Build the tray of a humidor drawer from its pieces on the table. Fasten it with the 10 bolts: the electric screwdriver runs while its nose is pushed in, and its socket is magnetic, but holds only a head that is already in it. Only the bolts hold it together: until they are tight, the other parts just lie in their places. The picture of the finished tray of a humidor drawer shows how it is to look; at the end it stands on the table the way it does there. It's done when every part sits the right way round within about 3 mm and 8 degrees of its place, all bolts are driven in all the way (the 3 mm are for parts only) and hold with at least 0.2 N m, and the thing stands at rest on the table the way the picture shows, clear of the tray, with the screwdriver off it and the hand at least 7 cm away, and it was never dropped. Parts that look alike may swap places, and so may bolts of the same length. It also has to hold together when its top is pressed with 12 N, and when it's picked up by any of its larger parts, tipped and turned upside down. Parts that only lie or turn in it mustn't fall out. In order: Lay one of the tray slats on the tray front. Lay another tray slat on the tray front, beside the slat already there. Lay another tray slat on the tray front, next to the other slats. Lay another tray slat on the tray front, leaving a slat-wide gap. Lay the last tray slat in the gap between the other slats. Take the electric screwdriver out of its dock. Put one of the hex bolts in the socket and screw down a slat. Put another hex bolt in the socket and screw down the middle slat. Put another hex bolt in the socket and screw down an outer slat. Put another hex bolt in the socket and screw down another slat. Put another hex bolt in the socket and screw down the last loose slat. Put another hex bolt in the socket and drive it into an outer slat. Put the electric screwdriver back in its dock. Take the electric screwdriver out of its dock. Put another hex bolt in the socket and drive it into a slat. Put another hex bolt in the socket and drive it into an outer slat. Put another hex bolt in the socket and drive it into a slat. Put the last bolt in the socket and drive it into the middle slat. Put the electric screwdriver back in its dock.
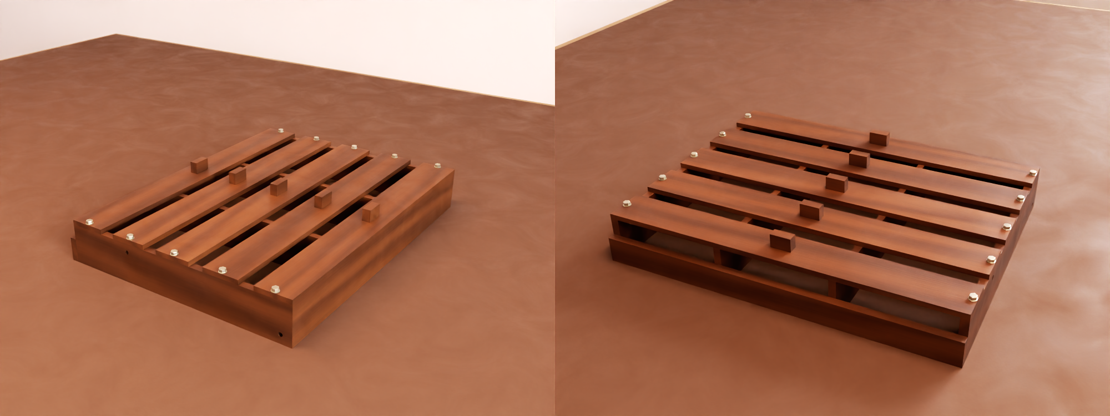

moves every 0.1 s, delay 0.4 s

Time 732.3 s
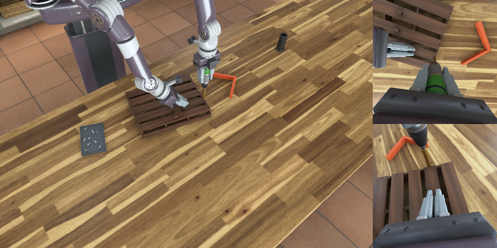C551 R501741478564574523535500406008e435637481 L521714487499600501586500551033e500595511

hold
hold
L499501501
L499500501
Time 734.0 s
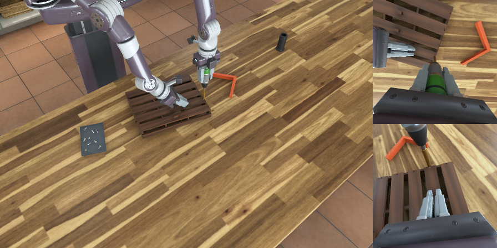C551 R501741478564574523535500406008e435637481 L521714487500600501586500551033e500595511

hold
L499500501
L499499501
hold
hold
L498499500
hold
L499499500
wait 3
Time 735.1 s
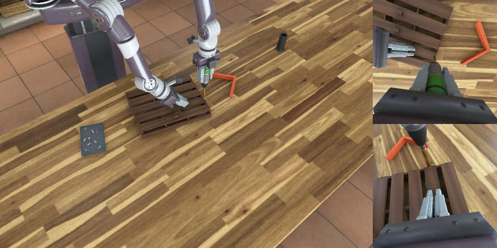C551 R501741478563574523535500406008e435637481 L520714487500600501586500551033e500595511

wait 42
L499499501
hold
L499499502
L498499502
L498499503
R497504502 L498498503
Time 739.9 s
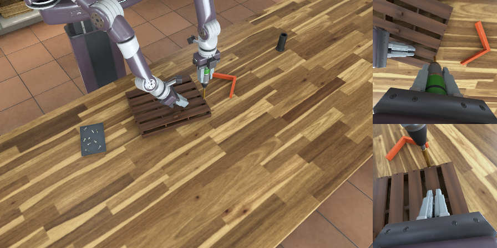C551 R501741478564574523535500406008e435637481 L520714487500600501586500551033e500595511

L498498503
hold
L499499501
L499498500
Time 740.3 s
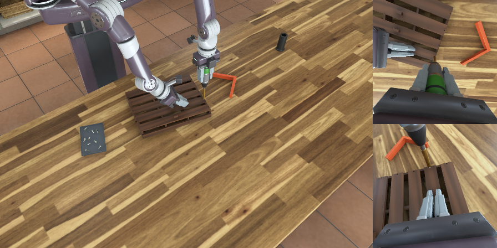C551 R501741478564574523535500406008e435637481 L520714487500600500586500551033e500594511

L500498499
L500498498
L501498496
L501498496
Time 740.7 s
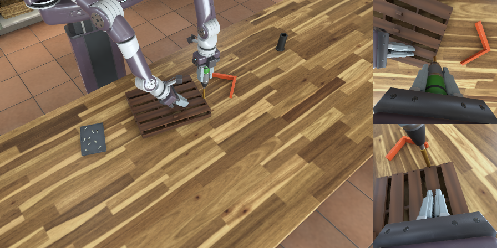C551 R501741478563574524535500406008e435637481 L520714488500600500586500551033e500594511

L500498496
hold
L500498499
L499498501
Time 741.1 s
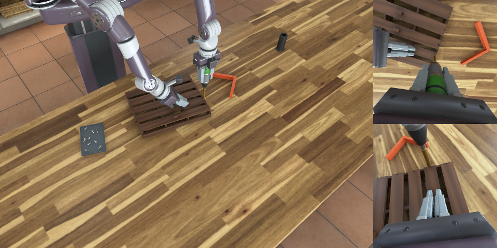C551 R501741478563574523535500406008e435637481 L521714487499600501586500551033e500595511

L499499502
L498499502
L499499502
hold
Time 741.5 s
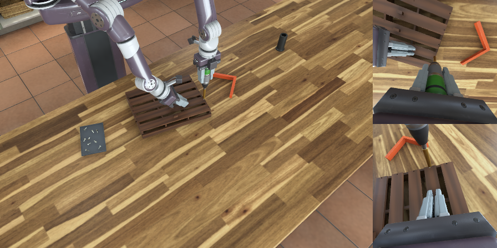C551 R501741478563574523535500406008e435637481 L521714486499600502586500551033e499595511

L499500501
L499501501
L499502501
L499503501
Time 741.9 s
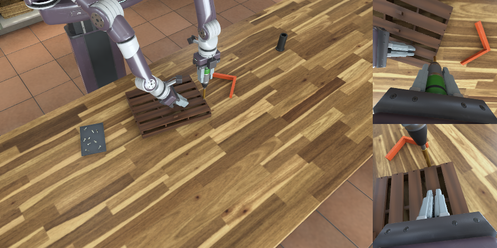C551 R501741478563574523535500406008e435637481 L521714487500600501586500551033e500595511

hold
hold
hold
hold
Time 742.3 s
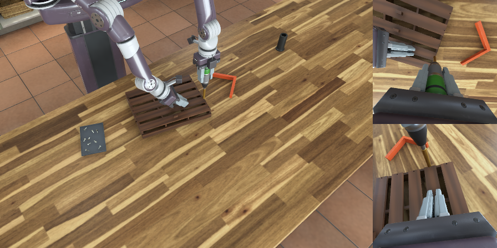C551 R501741478564574523535500406008e435637481 L521714487500600501586500551033e500595511

hold
hold
hold
hold
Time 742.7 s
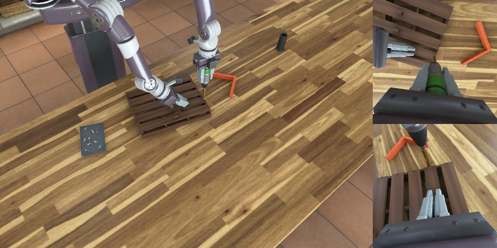C551 R501741478564574523535500406008e435637481 L521714487500600500586500551033e500595511

hold
hold
hold
hold
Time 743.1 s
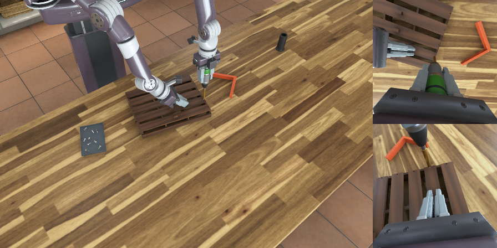C551 R501741478564574523535500406008e435637481 L521714487500600501586500551033e500595511

hold
hold
hold
hold
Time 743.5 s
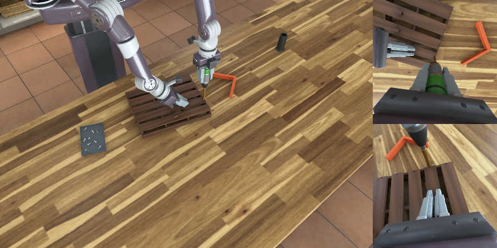C551 R501741478564574523535500406008e435637481 L521714487500600501586500551033e500595511

L499502501
hold
hold
L499502501
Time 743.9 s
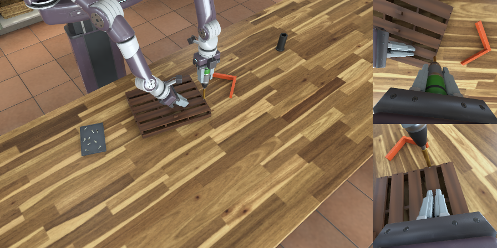C551 R501741478564574523535500406008e435637481 L521714487500600500586500551033e500595511

hold
hold
hold
L499503501
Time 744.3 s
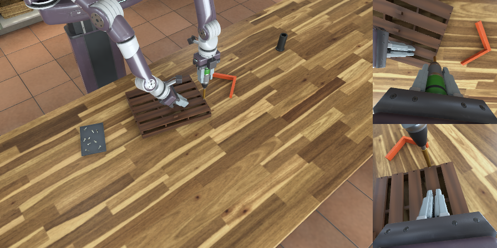C551 R501741478564574523535500406008e435637481 L521714487500600501586500551033e500595511

hold
hold
hold
L498502501
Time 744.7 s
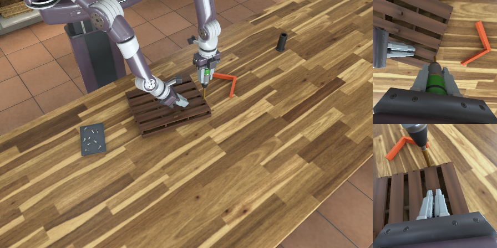C551 R501741478564574523535500406008e435637481 L521714487500600501586500551033e500595511

L498503501
L498503500
hold
hold
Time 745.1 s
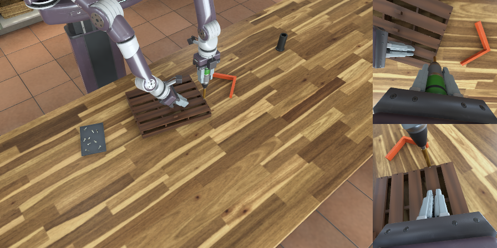C551 R501741478564574523535500406008e435637481 L521715487500600501586499551033e500595511

hold
L498504501
hold
hold
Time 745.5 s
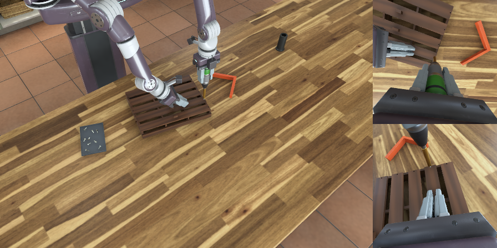C551 R501741478564574523535499406008e435638481 L521714487500600501586499551034e500595511

R500499500500500500500 L499499500500500500500
hold
L498500501
hold
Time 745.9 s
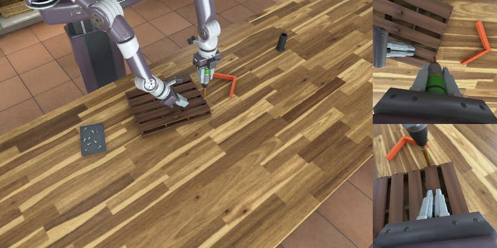C551 R501741478564574523535499406008e435638481 L521714487500600501586499551033e500595511

R498500501
hold
hold
hold
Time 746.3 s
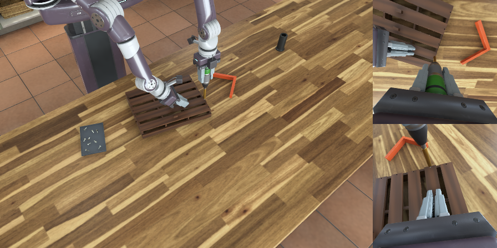C551 R501741478564574523535500406008e435637481 L521714487500600500586500551033e499595511

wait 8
R497502502 L497501502501501500500
R495504504500500501500 L497500503
hold
L498501502501500501500
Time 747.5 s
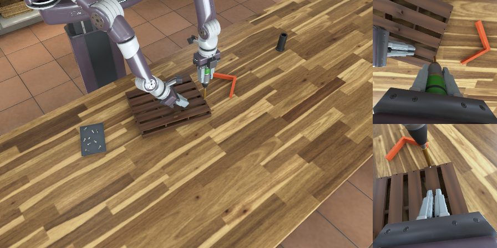C551 R501741478564573523535499406008e435637481 L521714487500600500586500551033e499594511

R496504503
hold
hold
hold
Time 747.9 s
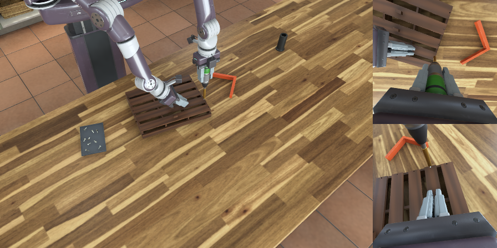C551 R501741478564573523535499406008e435637481 L521713487501600500586499551033e499594511

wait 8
L498500501
L499499501
hold
hold
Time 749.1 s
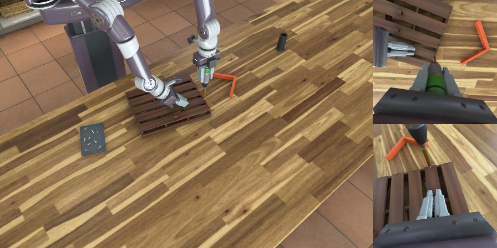C551 R501741478564573523535499406008e435637481 L521714487501600500586499551033e499594511

hold
hold
hold
hold
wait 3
